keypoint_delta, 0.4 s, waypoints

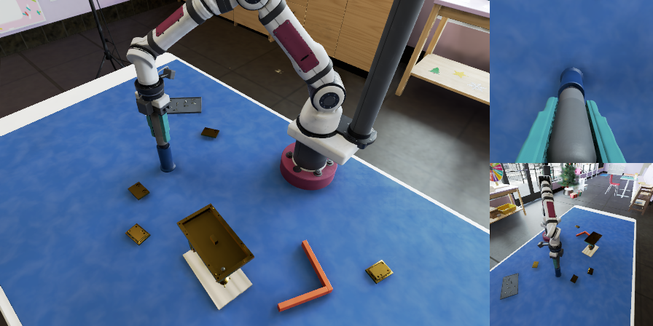R -225 589 663, -1 100 0, 86 1 -50, 33. Camera 724, 2 73 69, 100 -2 0

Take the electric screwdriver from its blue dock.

R499467499528501483472500516
